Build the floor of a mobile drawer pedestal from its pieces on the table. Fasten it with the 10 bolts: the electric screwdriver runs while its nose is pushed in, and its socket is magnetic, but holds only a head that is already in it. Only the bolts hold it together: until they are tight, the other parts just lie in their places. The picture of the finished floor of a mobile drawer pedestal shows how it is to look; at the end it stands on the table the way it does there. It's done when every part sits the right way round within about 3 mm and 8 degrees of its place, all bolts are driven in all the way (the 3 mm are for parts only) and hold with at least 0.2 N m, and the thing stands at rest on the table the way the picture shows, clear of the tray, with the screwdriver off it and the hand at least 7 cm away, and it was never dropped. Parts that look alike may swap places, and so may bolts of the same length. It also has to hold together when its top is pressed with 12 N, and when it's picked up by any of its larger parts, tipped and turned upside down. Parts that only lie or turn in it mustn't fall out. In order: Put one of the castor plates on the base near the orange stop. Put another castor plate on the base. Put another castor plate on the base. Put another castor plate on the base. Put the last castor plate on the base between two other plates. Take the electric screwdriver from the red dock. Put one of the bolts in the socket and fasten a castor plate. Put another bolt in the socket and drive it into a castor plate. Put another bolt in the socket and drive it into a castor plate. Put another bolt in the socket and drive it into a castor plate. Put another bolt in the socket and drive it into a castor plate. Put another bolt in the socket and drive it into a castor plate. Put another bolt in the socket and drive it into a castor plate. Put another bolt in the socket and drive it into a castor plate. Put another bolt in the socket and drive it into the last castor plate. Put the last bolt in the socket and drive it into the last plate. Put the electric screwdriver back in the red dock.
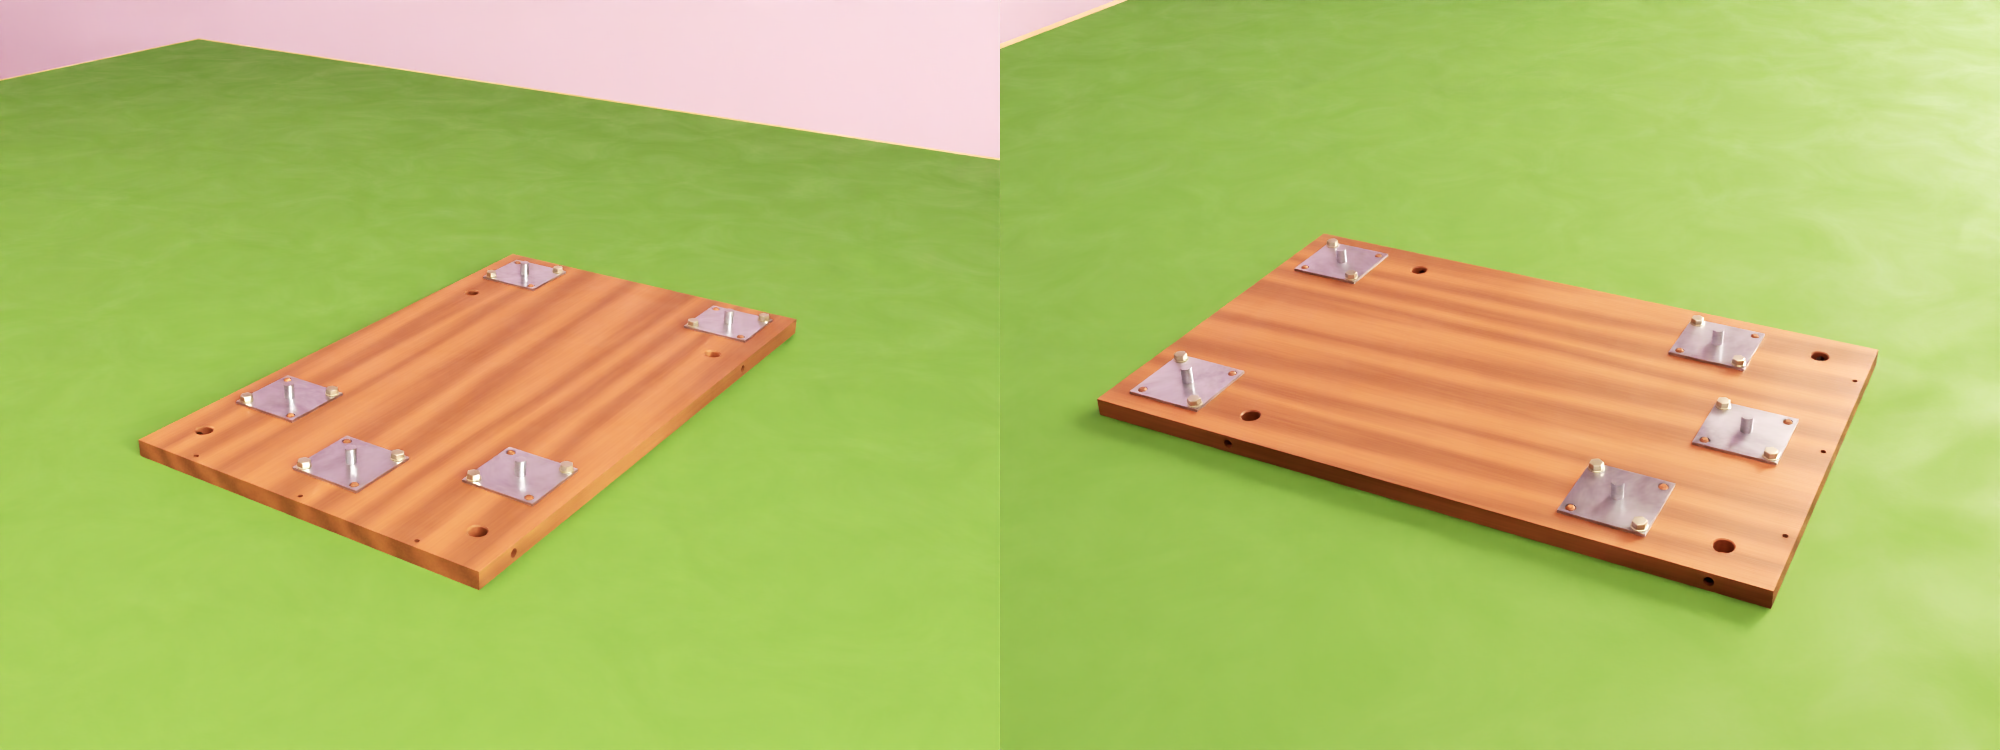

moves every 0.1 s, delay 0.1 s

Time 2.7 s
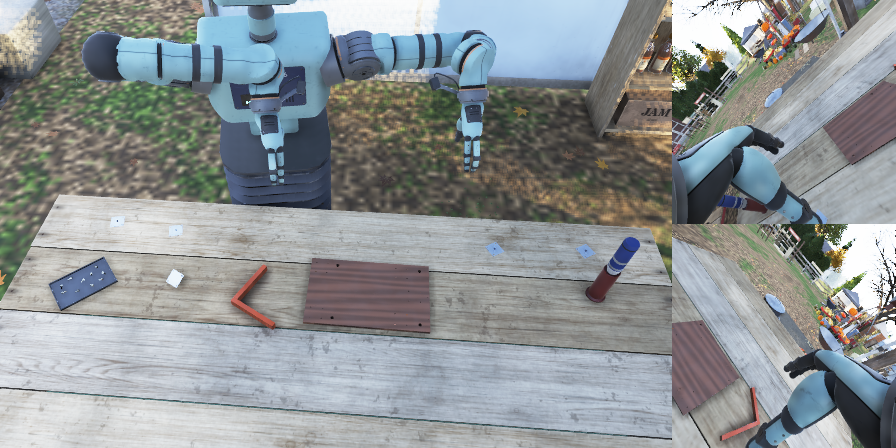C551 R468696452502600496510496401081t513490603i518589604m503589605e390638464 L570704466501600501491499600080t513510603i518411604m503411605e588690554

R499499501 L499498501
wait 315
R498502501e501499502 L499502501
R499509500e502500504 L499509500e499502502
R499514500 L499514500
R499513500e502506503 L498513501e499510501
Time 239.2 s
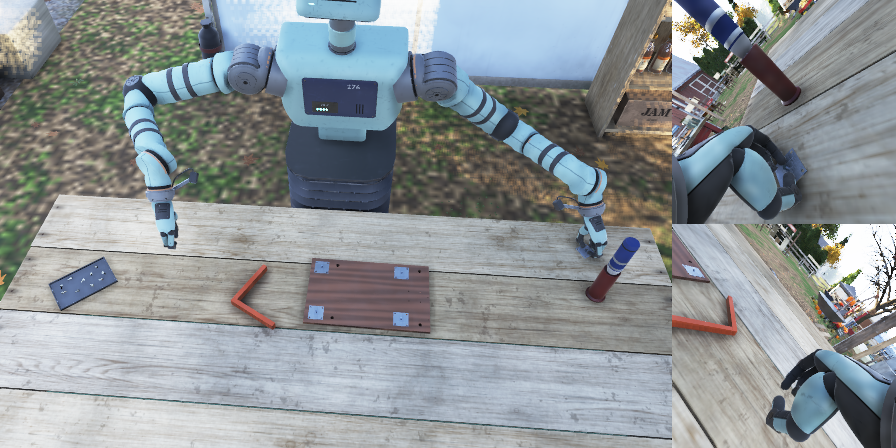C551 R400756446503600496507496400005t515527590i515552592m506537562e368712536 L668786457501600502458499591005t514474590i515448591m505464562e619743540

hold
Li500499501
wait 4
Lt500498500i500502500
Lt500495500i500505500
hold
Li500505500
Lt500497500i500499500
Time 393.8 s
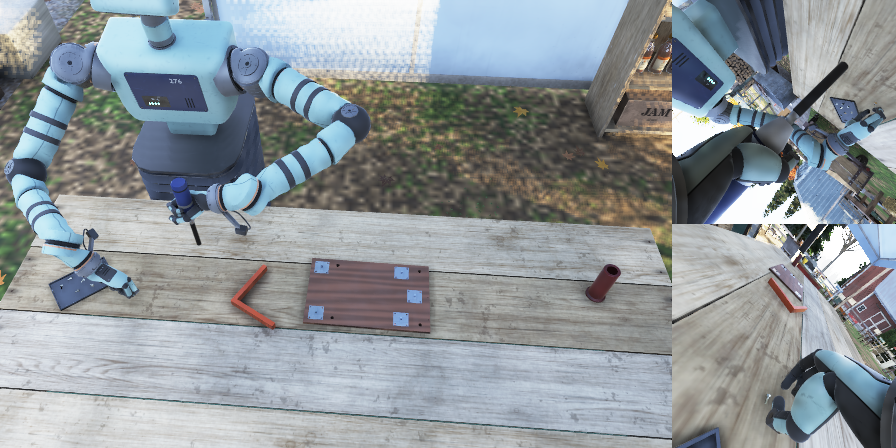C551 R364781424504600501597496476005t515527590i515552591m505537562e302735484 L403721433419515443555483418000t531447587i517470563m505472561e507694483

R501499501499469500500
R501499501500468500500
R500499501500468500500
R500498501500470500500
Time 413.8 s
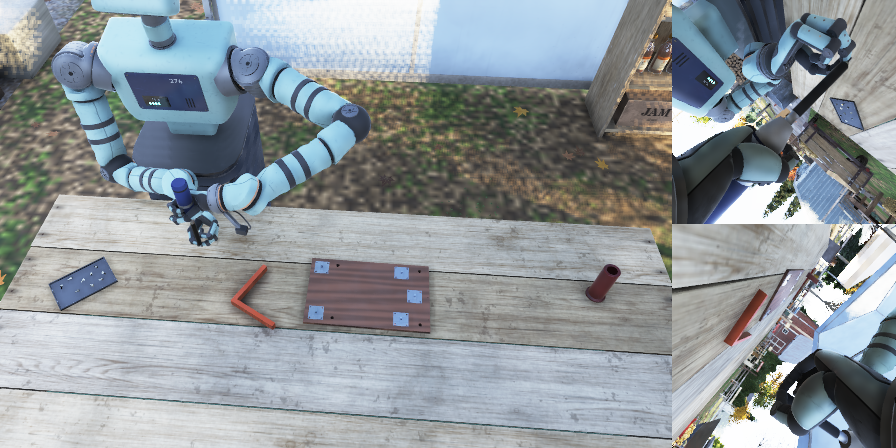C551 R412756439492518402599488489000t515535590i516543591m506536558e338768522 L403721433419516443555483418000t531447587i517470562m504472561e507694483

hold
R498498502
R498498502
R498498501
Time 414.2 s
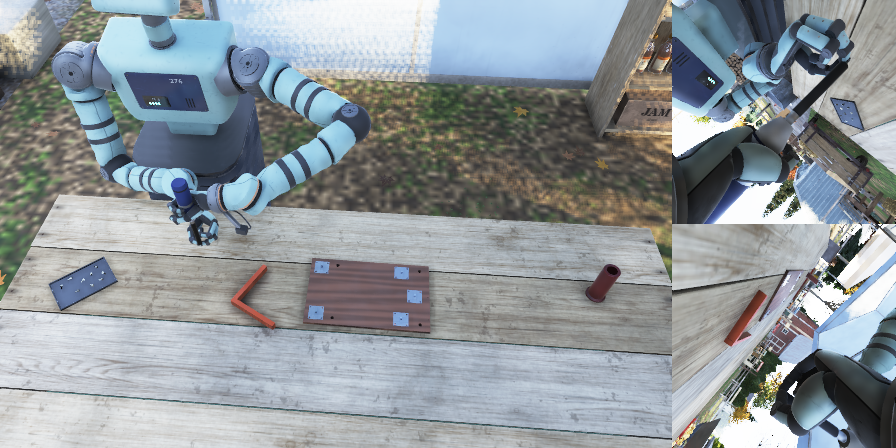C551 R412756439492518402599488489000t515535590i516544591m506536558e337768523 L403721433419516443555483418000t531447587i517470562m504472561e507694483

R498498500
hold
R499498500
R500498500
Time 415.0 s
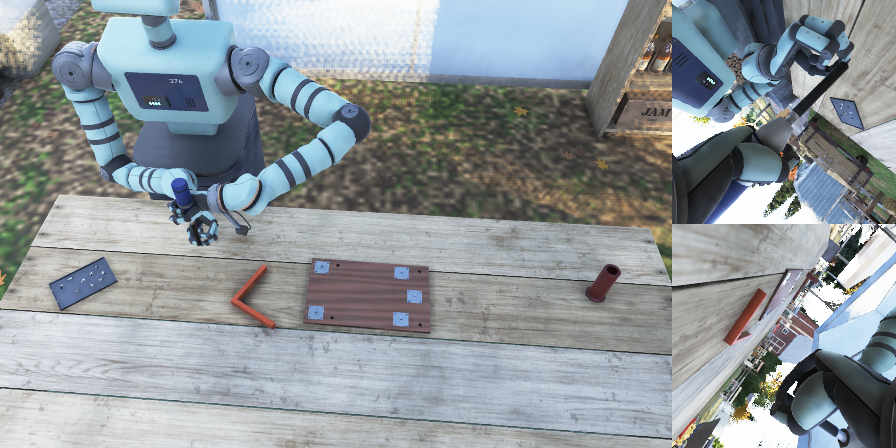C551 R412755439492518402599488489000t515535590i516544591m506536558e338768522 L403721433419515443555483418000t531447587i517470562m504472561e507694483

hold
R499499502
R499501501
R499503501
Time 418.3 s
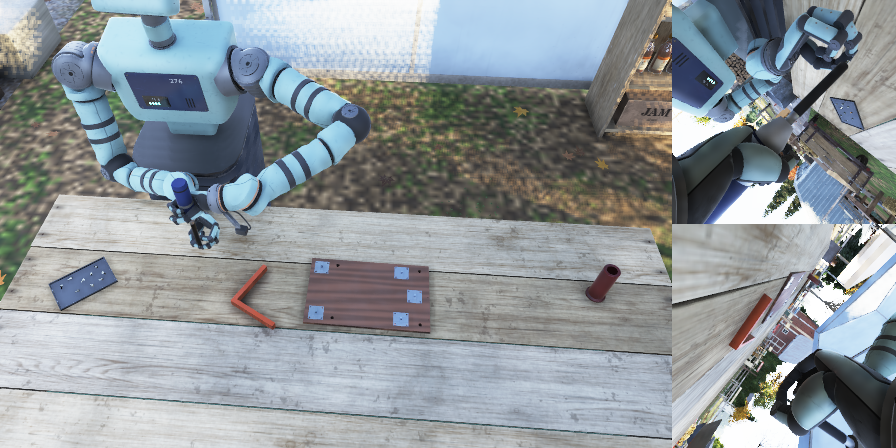C551 R412759439492518402599488489000t515535590i516544592m506536558e338768524 L403721433419515443555483418000t531447587i517470562m505472561e507694483

hold
hold
hold
hold
hold
hold
Lm500491485
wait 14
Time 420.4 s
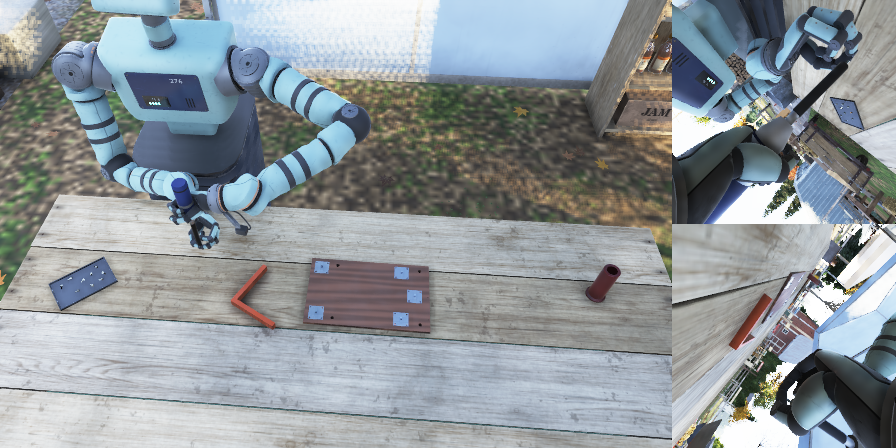C551 R412759439492518402599488489000t515535590i516544592m506536558e338768524 L403721433419515443555483418000t531447587i517470562m505472561e507694483

hold
hold
hold
hold
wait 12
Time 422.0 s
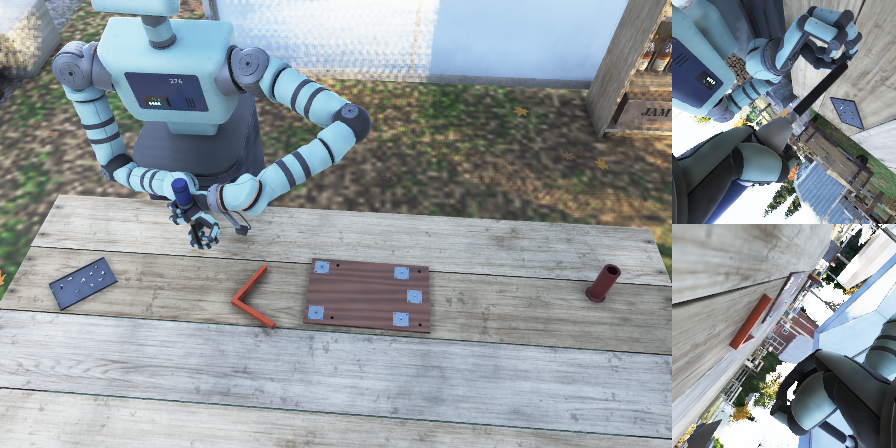C551 R412759439492518402599488489000t515535590i516544592m506536558e338768524 L403721433419515443555483418000t531447587i517470562m505472561e507694483

hold
hold
hold
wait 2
Lt498490493
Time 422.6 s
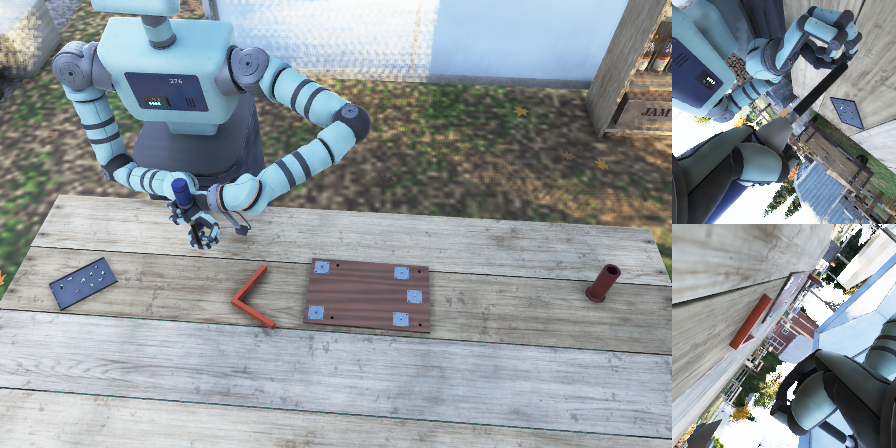C551 R412759439492518402599488489000t515535590i516544592m506536558e338768524 L403721433419515443555483418000t531447587i517470562m505472561e507694483

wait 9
Li500494479
hold
hold
hold
hold
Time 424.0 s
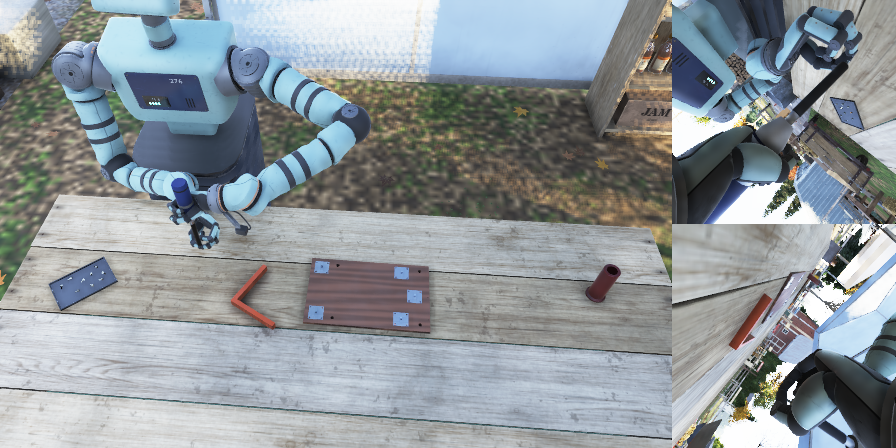C551 R412759439492518402599488489000t515535590i516544592m506536558e338768524 L403721433419515443555483418000t531446586i516470562m504472561e507694483

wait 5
Li501494479
hold
hold
hold
hold
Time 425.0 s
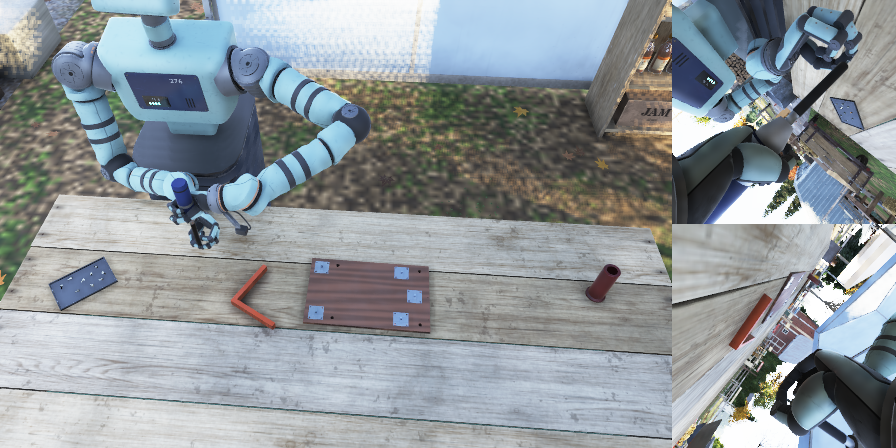C551 R412759439492518402599488489000t515535590i516544592m506536558e338768524 L403721433419515443555483418000t531446586i517470562m504472561e507694483

Lm501491484
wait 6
Lt497490494
R498499501 L500498501
R495501501501500502500t500499500i500501500m500500501 L505496502
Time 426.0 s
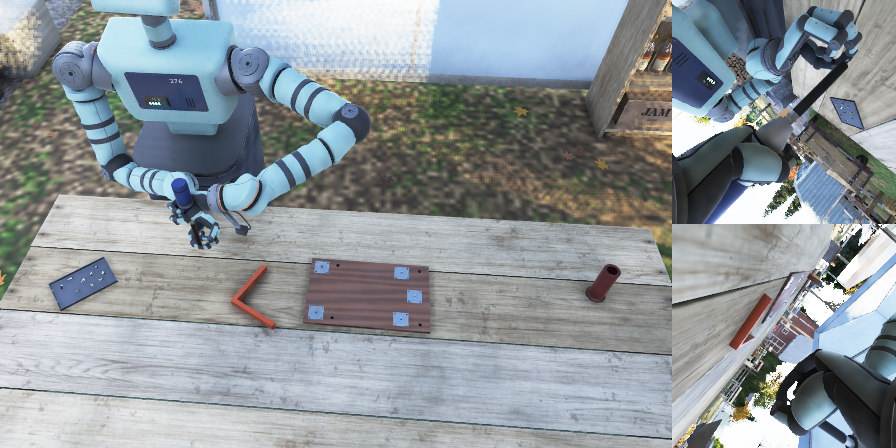C551 R412759439492518402599488489000t515535590i516544592m506536558e338768524 L403721433419515443555483418000t531446586i517470562m505472561e507694483

R490504502503499505500t500495500i500505500m500500502 L513494502500499499500m500491485
R482505502506499506500t500493500i499508500m500501503 L526494502
R474505502509500506500t500493500m500500502 L537496501500498500500
R469503502514500503500m500500502 L544497501500496500500
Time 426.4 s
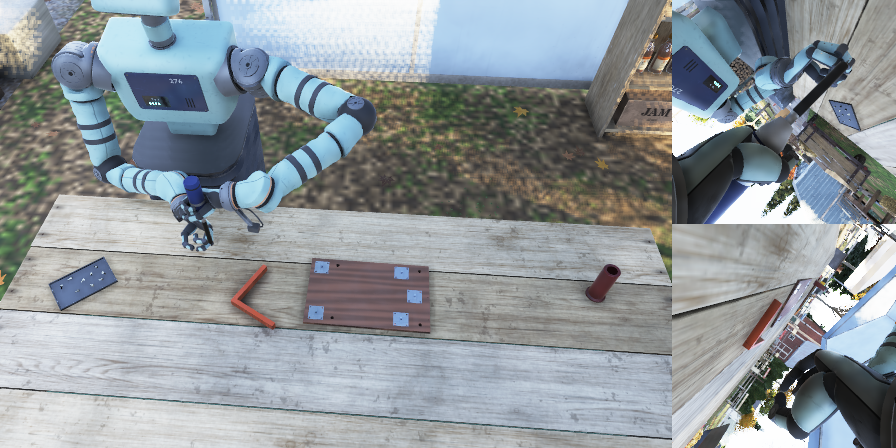C551 R406761439491524403599496490000t515530590i515549592m506537561e333768522 L412720433420515442556483419000t530446586i517470562m505472561e510693487

R467500501518499499500e473495487 L547497501501493500500
R467498501520497498500 L547497501500490499500
R467498501520494499500 L547497501500488499500
R468498501518490499500 L550497502500486500500
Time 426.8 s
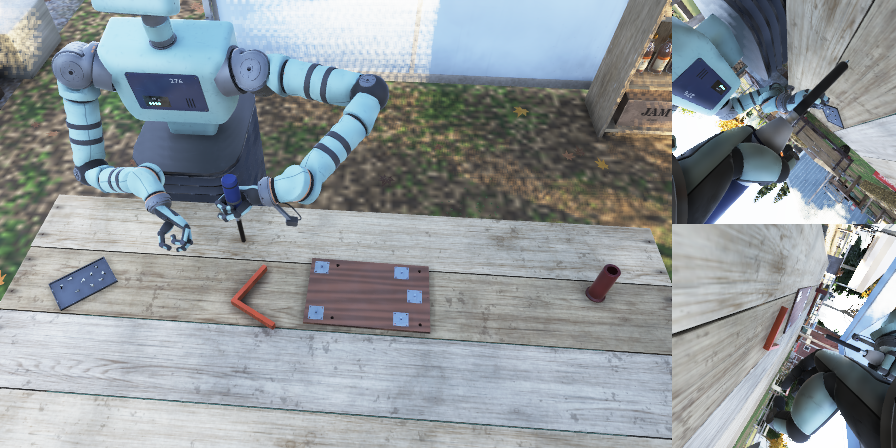C551 R392763441495549413600498493005t515527590i515552592m506537562e321766518 L434719433428515432566483427000t530446586i516470562m505472560e518687501

R469497500515486499500 L552497502500486500500
R467498500510482500500 L550500501500486499500t498491494
R465501499506481500500 L546504500500486499500
R463502500503480500500 L545508501500486500500m499491485
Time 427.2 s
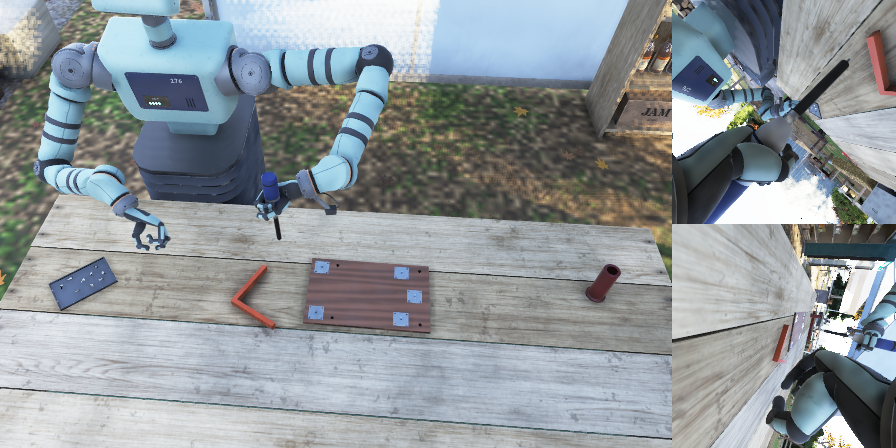C551 R379764441514564425599498516005t515527590i515552592m506537562e300756510 L457720432444515418580483442000t530445586i516470562m505472560e521677515

R462501501501479500500 L547511501500486500500
R461500500501479500500e460457498 L548512501500486500500
R461499499502480500500 L548512500501486499500
R465498500504482502500 L548512500501486499500
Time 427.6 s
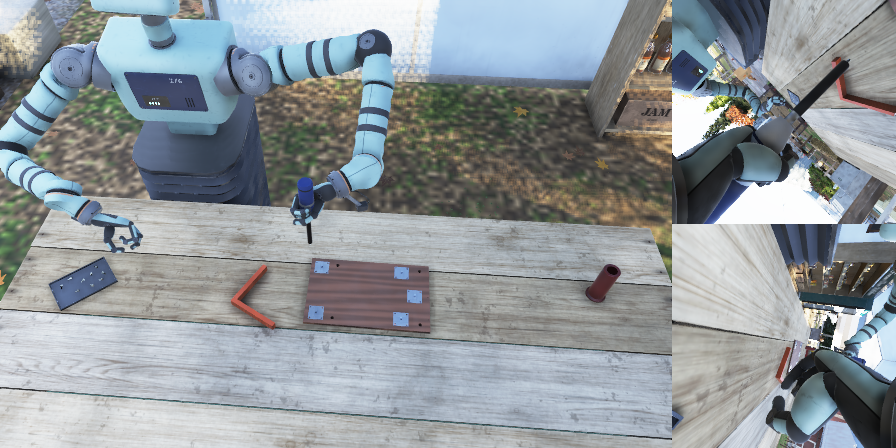C551 R363765441535566434589498546005t515527590i515552592m506537562e278738508 L478725431462515409590483460000t530445586i516470562m504472560e520671521

R469498501507484504500 L548512500500485499500
R475499499511487507500 L549512500500485500500
R480501498515490511500 L550511500500486500500m500490486
R484504500517493514500 L549511501500486499500
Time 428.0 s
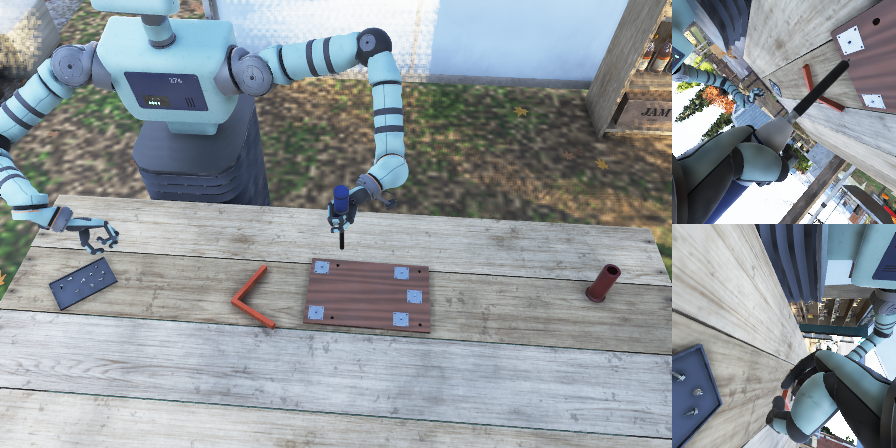C551 R351765441543577453577497564005t515527590i515552592m506537562e273727505 L500731430482515403596483479000t530445586i516470562m504472560e520670522

R487508501517496515500 L549512502501486499500m501490486
R488512500517499515500 L549514502501488500500
R488514500517500516500 L547515502500491500500
R488513499517500516500 L541515502500494500500
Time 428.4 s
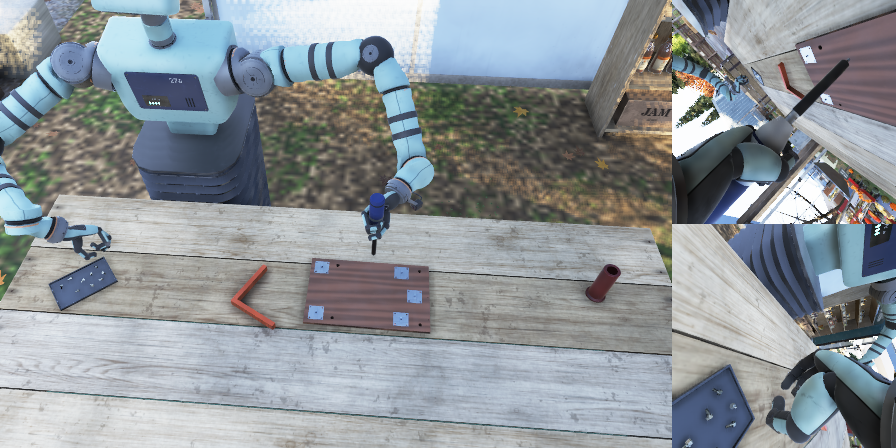C551 R345770442526594478574496567005t515527590i515552592m506537562e276719495 L523737430499515401598483496000t530445586i516470562m505472560e521675521

R488513499516500515500 L534516502
R488515500513500513500 L522515503
R489515501510500510500 L512513503e500516492
R492513501506500506500 L505509502
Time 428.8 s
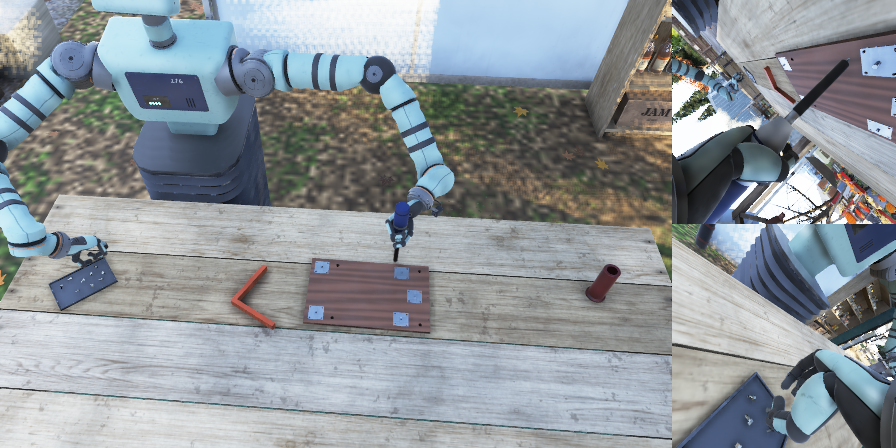C551 R339777443506600500575496566005t515527590i515552592m506537562e283716486 L536745430502515401599483499000t530445586i516470562m505472560e523686518

R495510501 L501505501
R498504501500500501500
L499499502501499500500m500490486
hold
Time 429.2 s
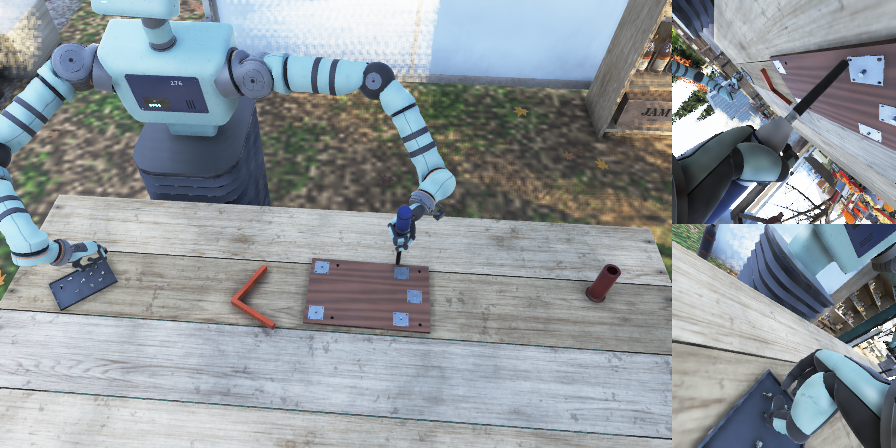C551 R337781443501600504575496566005t515527590i515552592m506537562e286718484 L537748430503515401599483500000t530445586i516470562m505472560e523689516

hold
L499497501
hold
hold
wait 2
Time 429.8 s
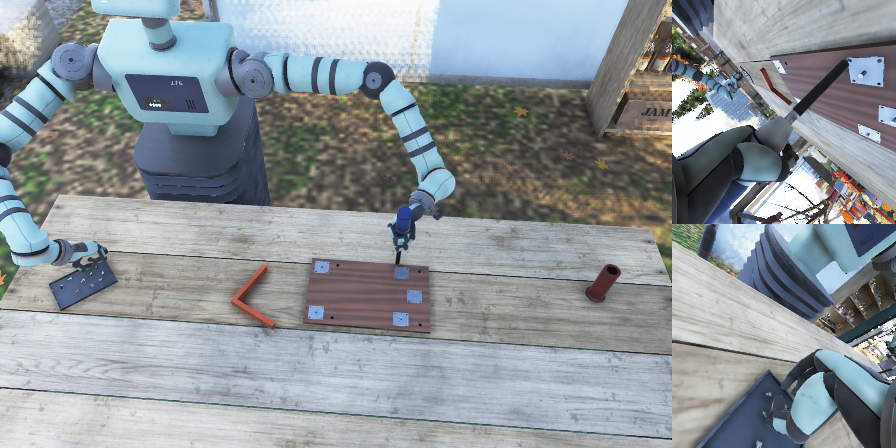C551 R337781443501600504575496566005t515527590i515552592m506537562e286718484 L537748430503515401599483501000t530445586i516470562m505472560e523688516

hold
hold
Lm499490487
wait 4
Lm500490487
hold
hold
Lm501491486
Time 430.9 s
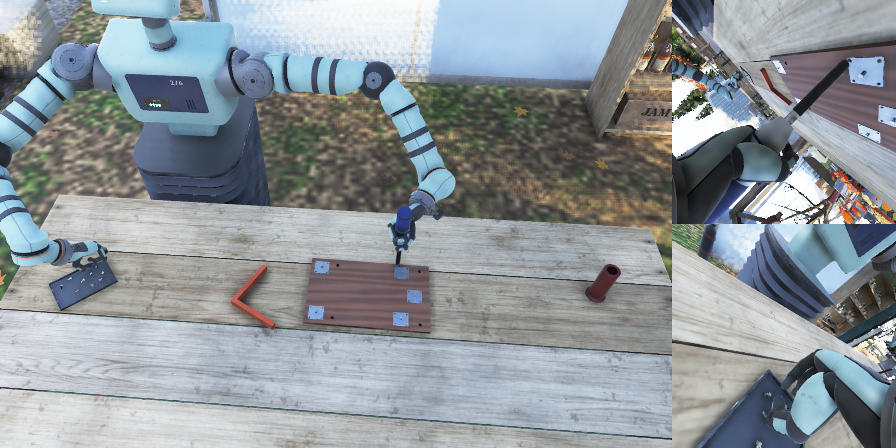C551 R337781443501600504575496566005t515527590i515552592m506537562e286718484 L537748430503515401599483501000t530445586i516470562m504472561e523688516

hold
hold
hold
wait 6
Lm500491486
